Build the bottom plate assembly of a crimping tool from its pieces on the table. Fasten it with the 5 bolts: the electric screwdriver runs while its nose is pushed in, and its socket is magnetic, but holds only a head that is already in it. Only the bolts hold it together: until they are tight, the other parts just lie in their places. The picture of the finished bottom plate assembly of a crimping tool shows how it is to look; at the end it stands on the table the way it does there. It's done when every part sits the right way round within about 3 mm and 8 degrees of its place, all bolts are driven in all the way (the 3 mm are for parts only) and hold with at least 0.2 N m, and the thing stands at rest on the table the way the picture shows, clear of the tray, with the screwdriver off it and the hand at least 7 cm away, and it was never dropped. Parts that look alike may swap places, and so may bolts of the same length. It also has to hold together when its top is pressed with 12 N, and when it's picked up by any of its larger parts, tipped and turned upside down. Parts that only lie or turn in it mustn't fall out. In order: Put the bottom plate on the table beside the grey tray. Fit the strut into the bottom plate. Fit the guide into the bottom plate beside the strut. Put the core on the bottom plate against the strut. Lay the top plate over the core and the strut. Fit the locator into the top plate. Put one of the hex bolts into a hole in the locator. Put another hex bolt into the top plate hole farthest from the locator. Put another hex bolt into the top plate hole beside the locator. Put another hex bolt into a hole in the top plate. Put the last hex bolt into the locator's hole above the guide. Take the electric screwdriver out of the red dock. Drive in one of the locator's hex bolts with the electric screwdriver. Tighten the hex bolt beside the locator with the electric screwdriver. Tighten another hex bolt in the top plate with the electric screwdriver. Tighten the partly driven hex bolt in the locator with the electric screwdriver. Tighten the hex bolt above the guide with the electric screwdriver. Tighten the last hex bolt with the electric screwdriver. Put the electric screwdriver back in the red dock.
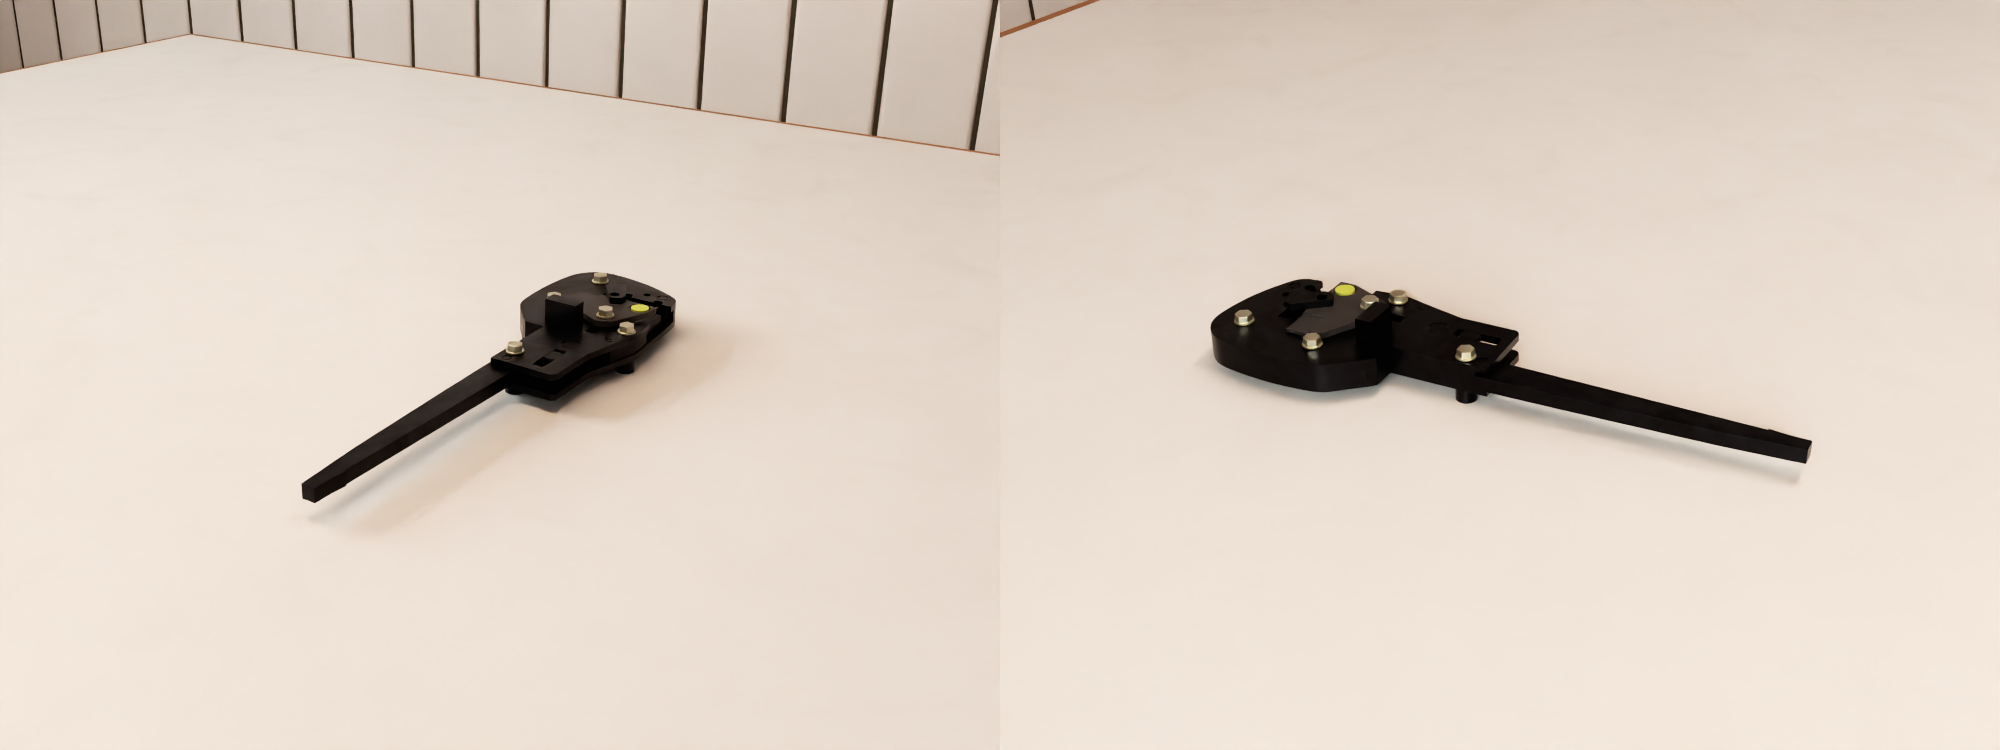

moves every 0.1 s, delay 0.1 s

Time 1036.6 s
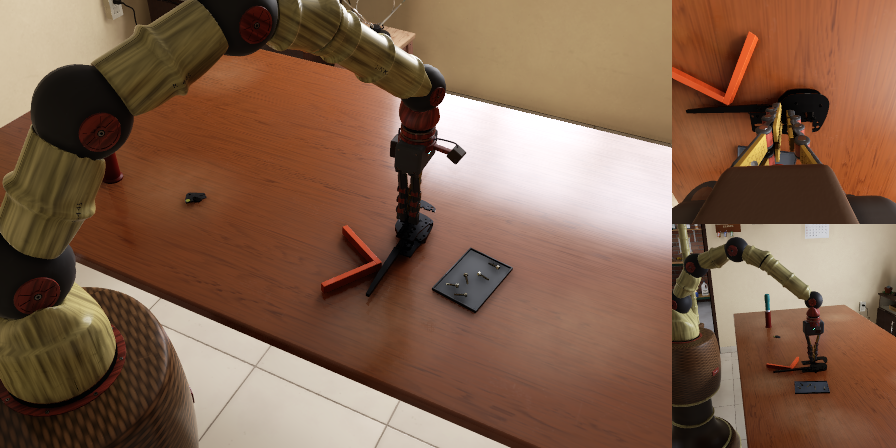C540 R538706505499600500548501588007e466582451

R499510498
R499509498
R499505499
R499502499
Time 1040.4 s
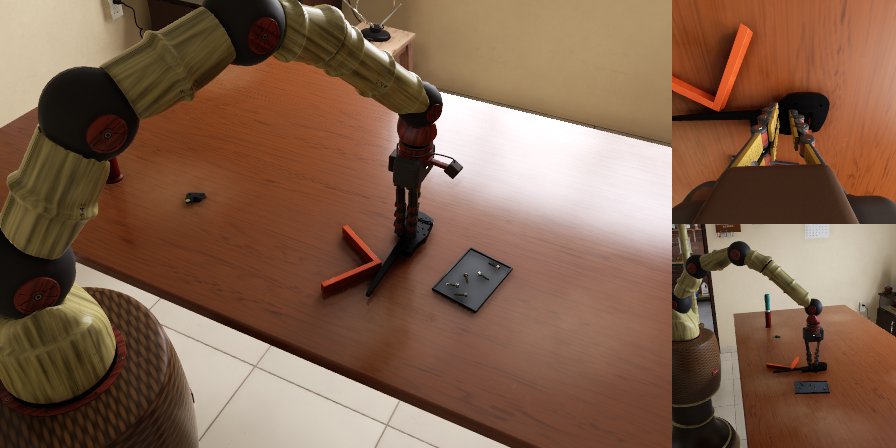C540 R538714505499600500548500588017e467586453

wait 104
R500496499
R499494499
R499489499
R498486498500501500539
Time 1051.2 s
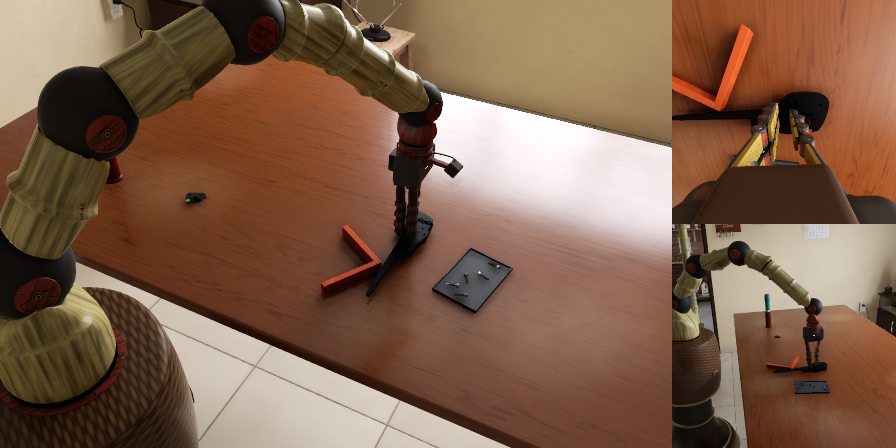C540 R538712505499600500548501588017e467584452

R494485500500506500500
R487487501500512500500
R478491504500520500500
R471493506500528500500
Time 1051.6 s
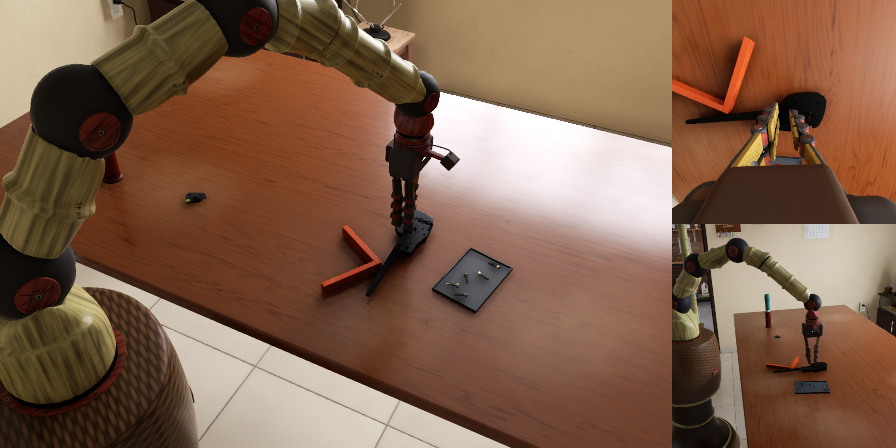C540 R534707506500600500558500581018e463580452

R465497507500533500500
R463497508501535500500
R462498508501536500500
R462499508501536500500
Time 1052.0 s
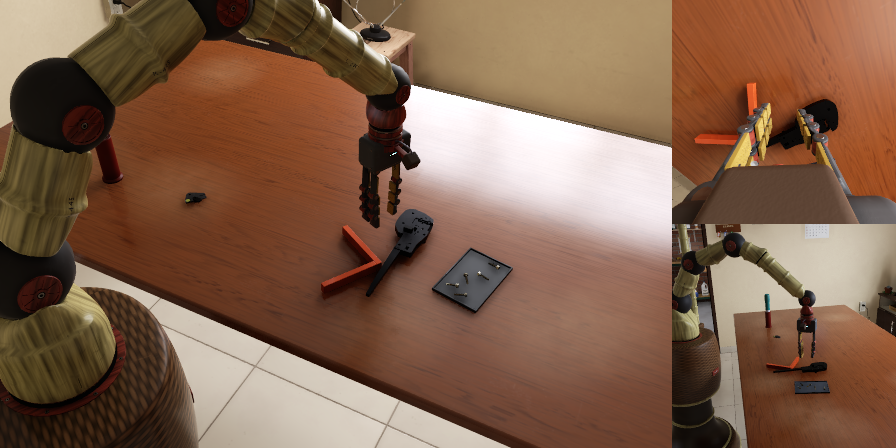C540 R520707509500600500589500546051e455575453

R463499507500536501500
R463498507500537501500
R462498508500537501500
R462497508501536500500
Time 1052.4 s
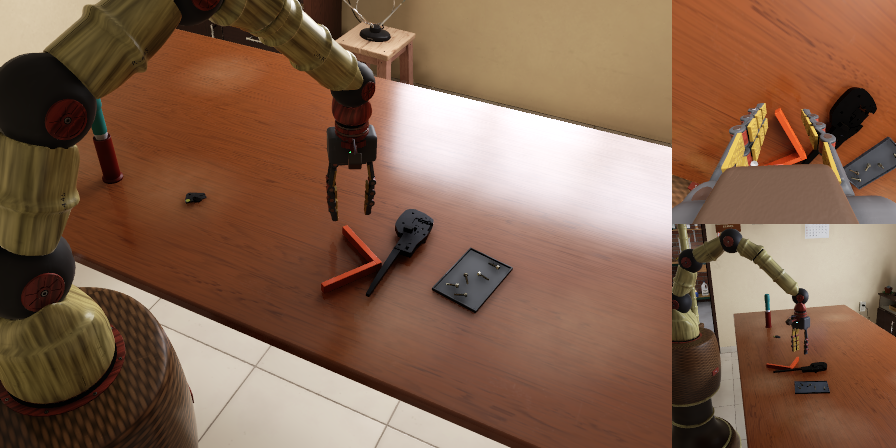C540 R505707512501600500600499495056e447571454

R462498508501536500500
R462498508500536501500
R462498508500536501500
R463498508501536501500
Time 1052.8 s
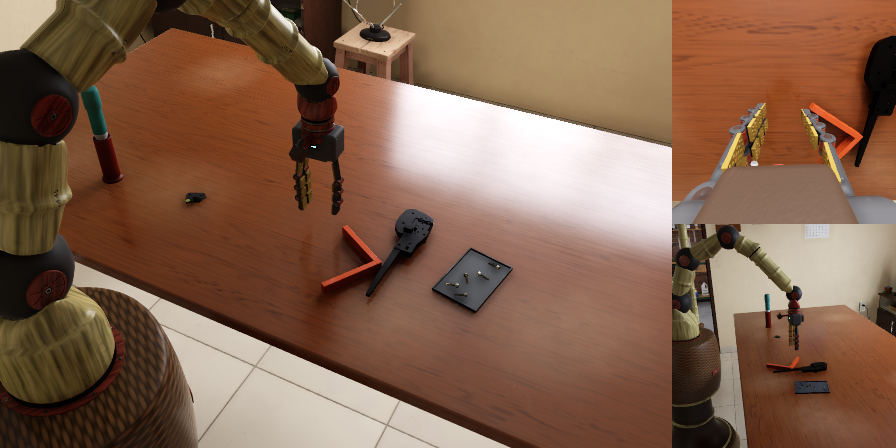C540 R488707516501600500584499446056e439568455

R462498508501537501500
R462499507500537501500
R462498508500536501500
R463498507501536500500
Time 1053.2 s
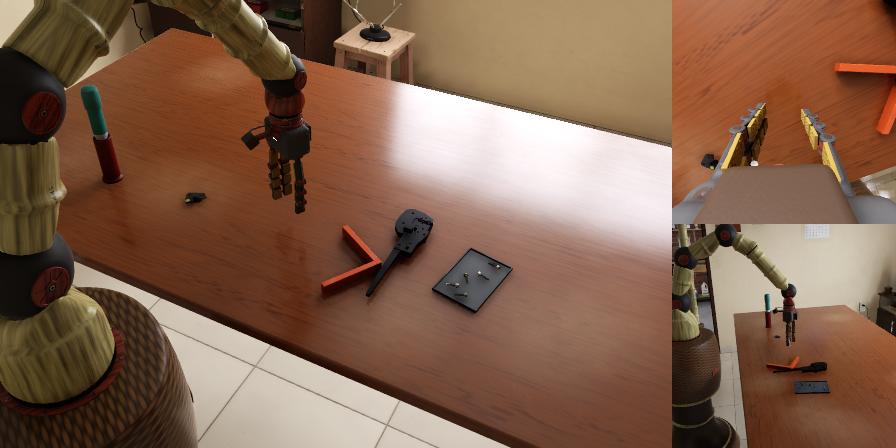C540 R472707519501600500545499411056e431566456

R463497507501536500500
R462498507500536501500
R462498508500536501500
R463499507501537501500
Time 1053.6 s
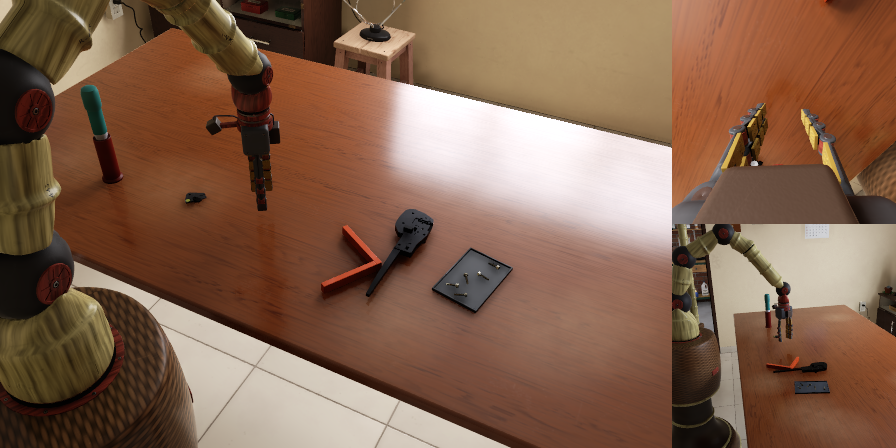C540 R457706523501600499495499400056e424564457

R463498507501537501500
R462498508501536501500
R462498509500536501500
R462499508500536501500
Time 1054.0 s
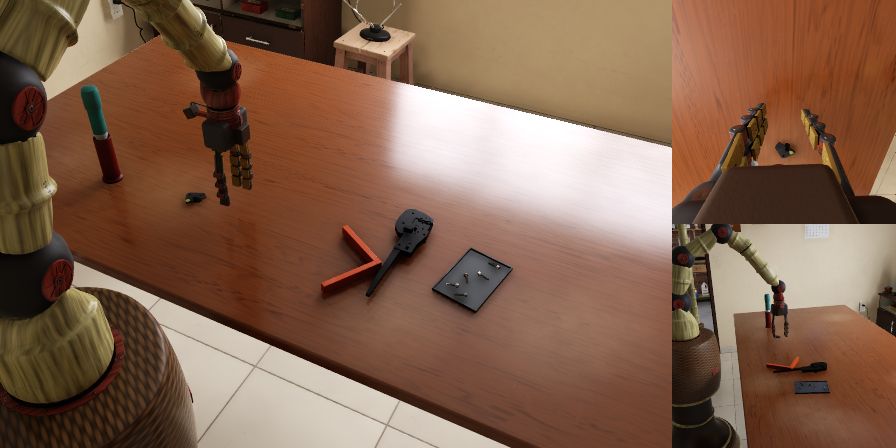C540 R441706527501600499446500416056e416563458

R465498507500534500500
R468498506501530500500
R476498504501523501500
R484498502500515501500
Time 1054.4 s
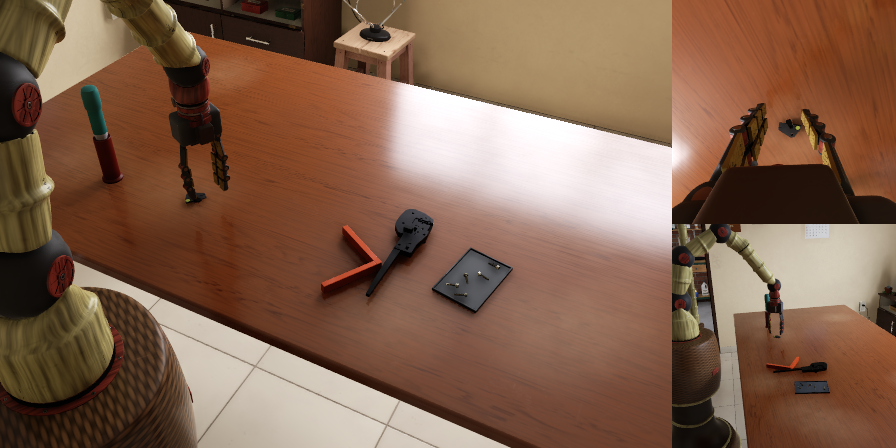C540 R426706530501600499414500449056e410563460

R492498500500508501500
hold
hold
R500498499
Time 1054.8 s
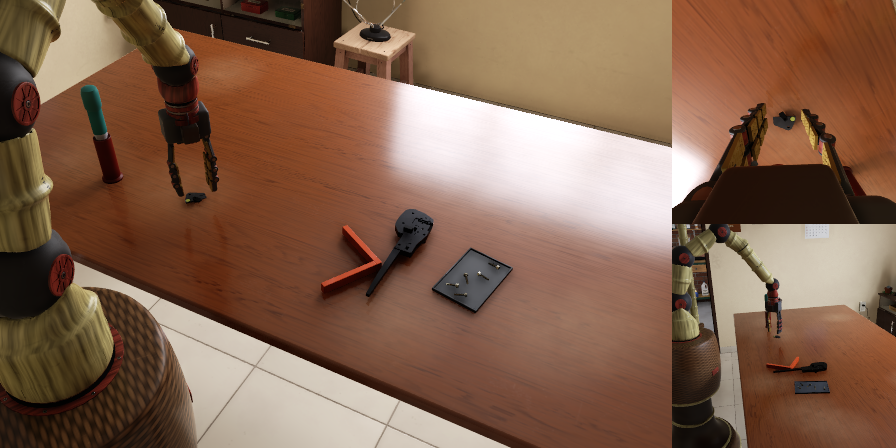C540 R424707531500600499409499459056e410563460

hold
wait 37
R500499500
R498501502
R497504505
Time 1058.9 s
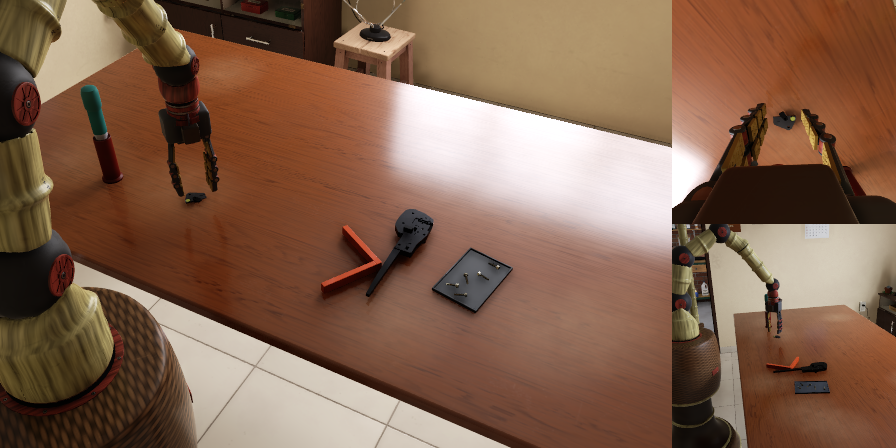C540 R423707532500600499409499458056e410563460

R495509509
R493513512
R493514513
R494513511
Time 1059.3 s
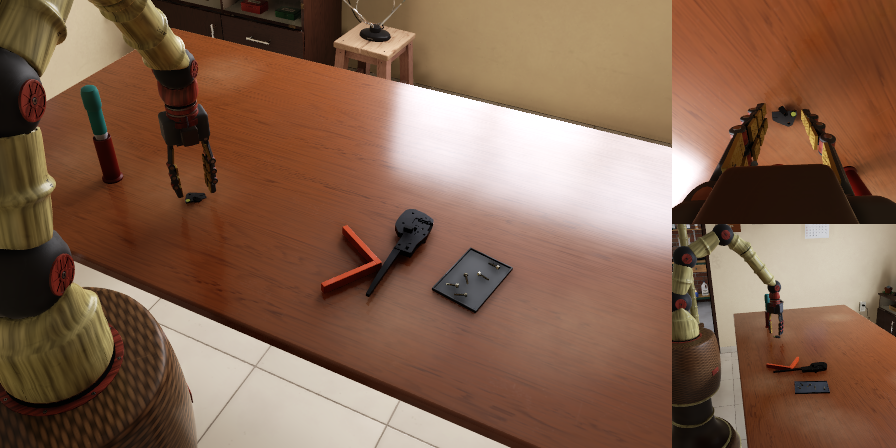C540 R421712536500600498409499458056e409568466

R496511507
R498509502
R499506500
R500503499
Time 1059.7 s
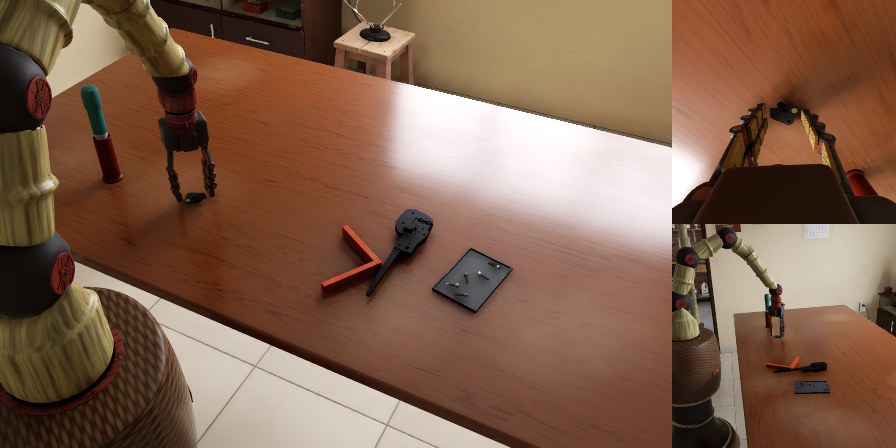C540 R420717539500600499409499458056e409571470

R500501499
hold
hold
hold
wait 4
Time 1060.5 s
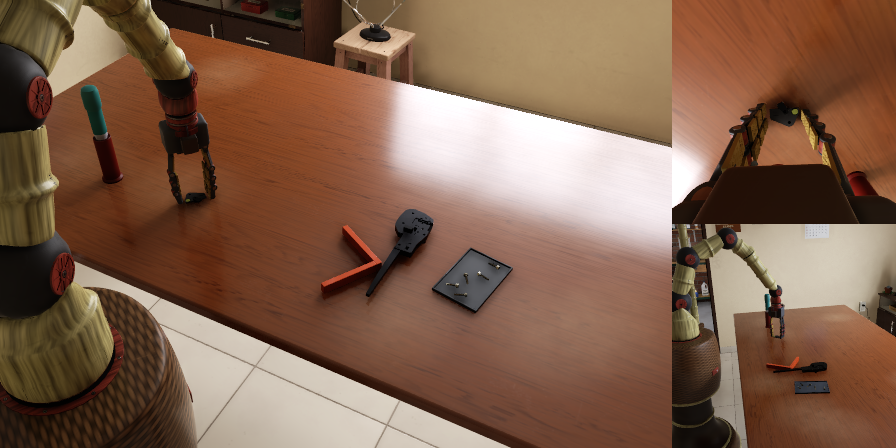C540 R420718539500600499409499458056e409571470

R499498499500500499485
hold
hold
hold
hold
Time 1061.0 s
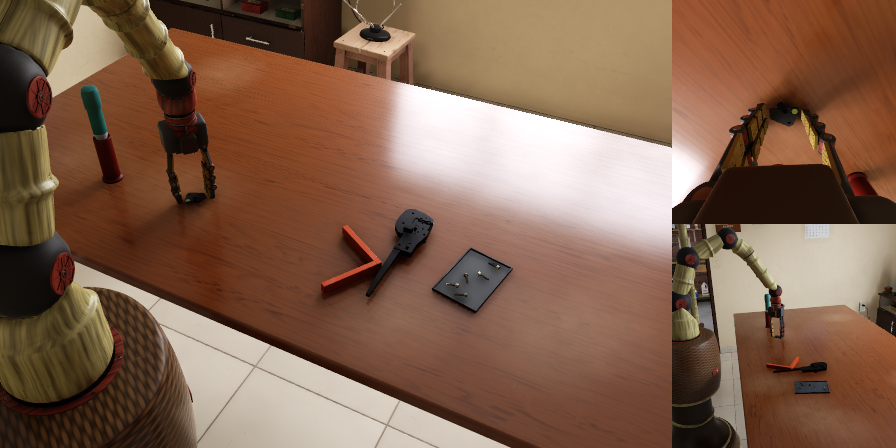C540 R420718539501600499409500458056e409571470

hold
hold
hold
R500498499500500500494
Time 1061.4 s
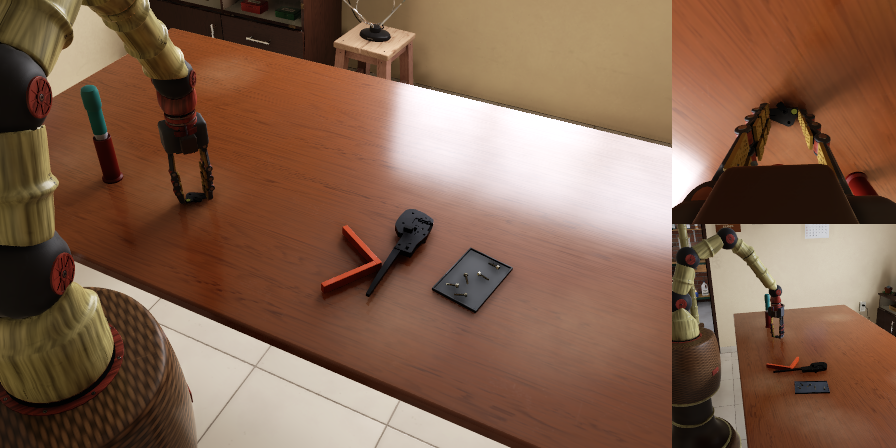C540 R420718539501600499409500458046e409571470

hold
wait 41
R500497499
R500495499
R500490499
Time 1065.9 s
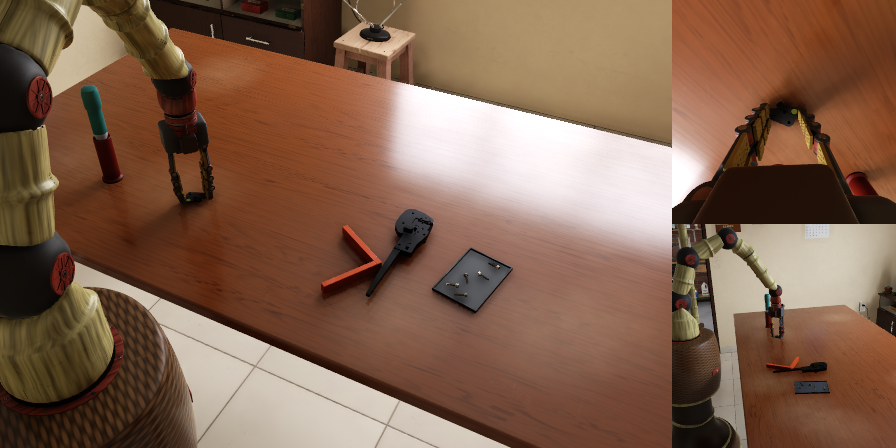C540 R420717539501600499409500458046e409571470

R500484498
R501479498
R504476498500498500500
R513478496500493500500
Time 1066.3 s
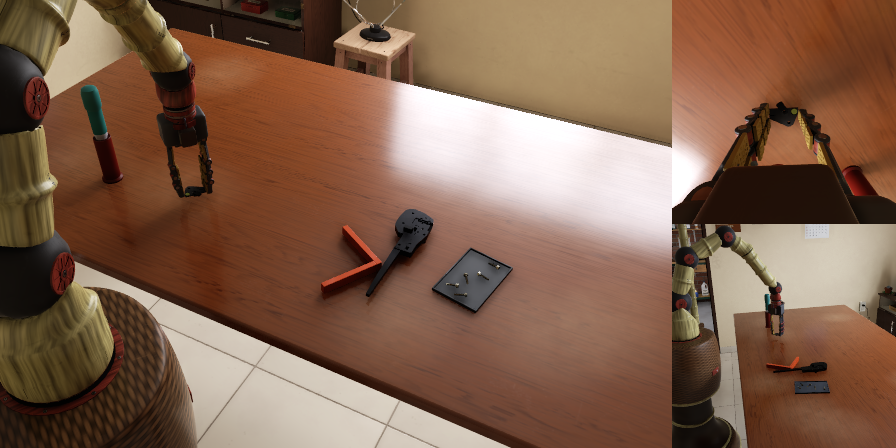C540 R420711539501600499409500458046e409567466

R524483494500488500500
R537490490500481500500
R548494487500475500500
R554498484500471500500
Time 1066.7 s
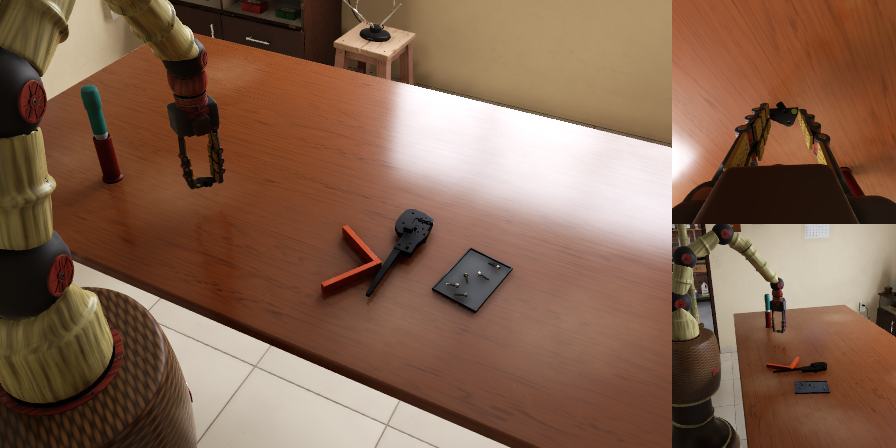C540 R432706536500600499420500440046e415565462

R556499485500471499500
R555499485500472499500
R554498485500472499500
R554498485500472499500
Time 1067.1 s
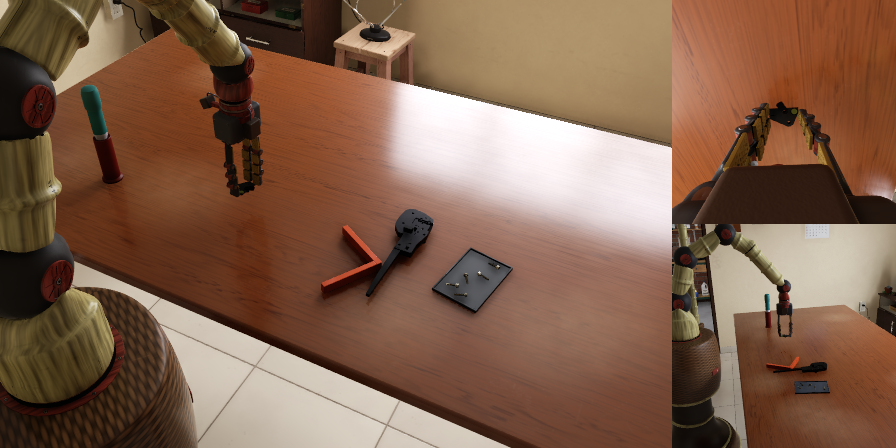C540 R455706530500600500451500413046e426566460

R554498484500471498500
R553498484499471498500
R553498484500472499500
R554498485500472499500
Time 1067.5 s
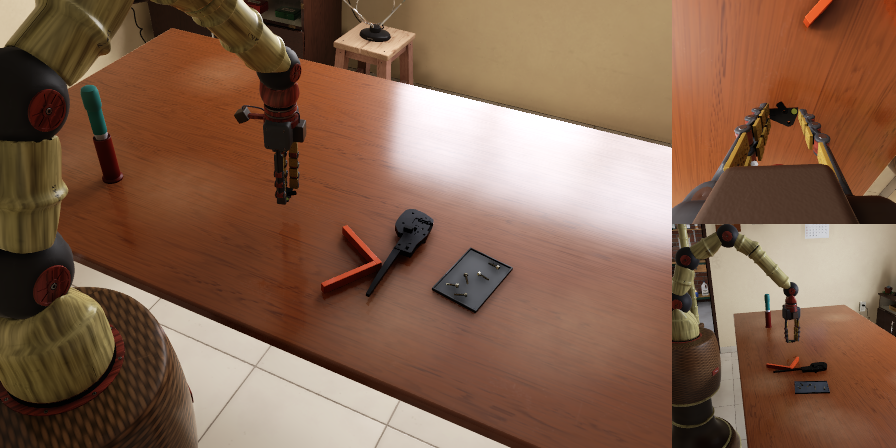C540 R478706524500600500490500400046e437568458

R554498486500472499500
R553498486500472499500
R553498486500472499500
R555498485500471499500
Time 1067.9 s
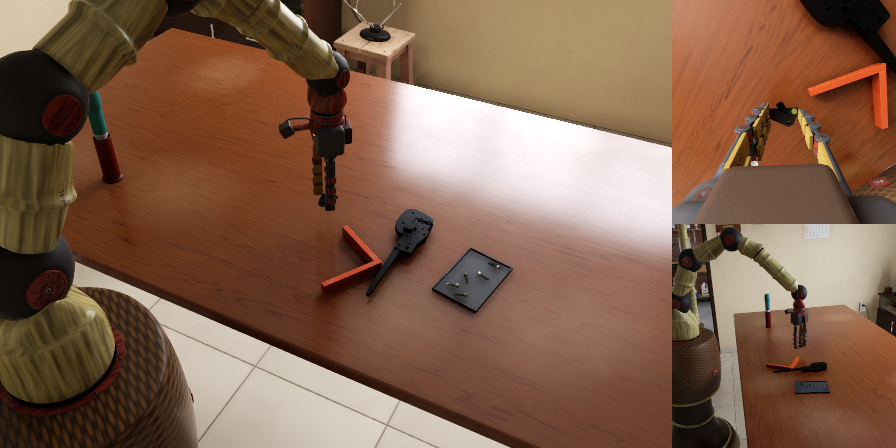C540 R501706518500600501530501405046e448573456

R557499485500470499500
R557499485500470499500
R555498485500471498500
R549500487500474498500
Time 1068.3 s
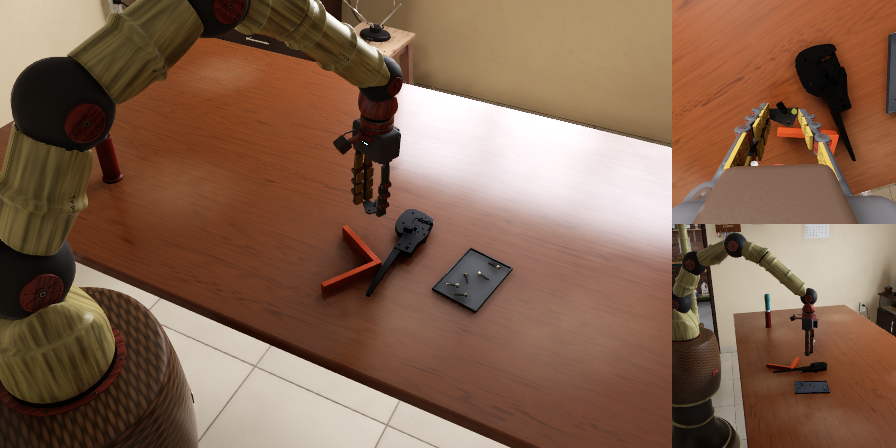C540 R525706512500600501567501426046e461580454

R542502489500477499500
R531506492500483499500
R520509494500489499500
R509509496500495499500
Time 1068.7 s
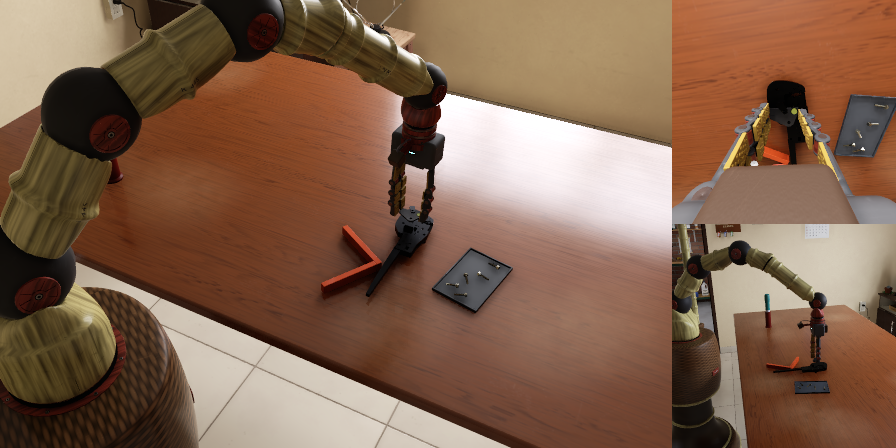C540 R541708509500600501586501448046e469587454

R503507498
R500503499
hold
hold
